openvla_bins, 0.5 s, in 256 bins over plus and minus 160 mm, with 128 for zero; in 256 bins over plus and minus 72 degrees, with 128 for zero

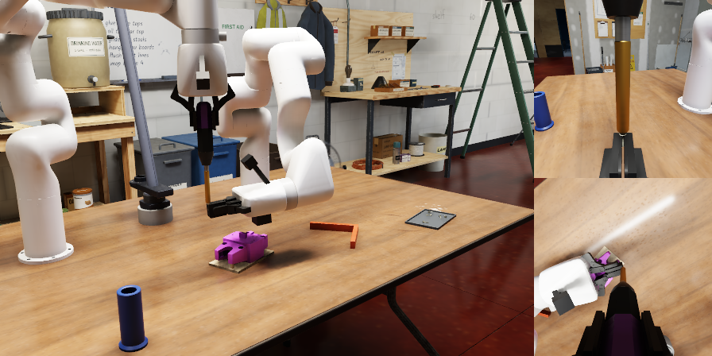R -131 -125 1048, 2 97 24, -99 5 -13, 32. L -106 67 1108, -91 18 -38, -42 -21 88, 2. Camera 472, -2 -97 -24

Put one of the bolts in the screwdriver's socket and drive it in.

129 131 129 128 124 127 0 128 128 128 128 128 128 0
